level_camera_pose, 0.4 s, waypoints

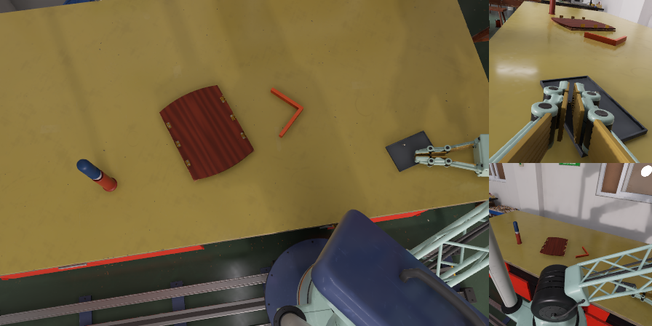R 577 1209 398, -96 27 8, 8 0 100, 6. Base. Camera 1235, -1 95 30, 100 1 0
R644802350404527508508500600006 B500500500

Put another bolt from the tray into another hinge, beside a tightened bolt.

R644800350404528509509501600000
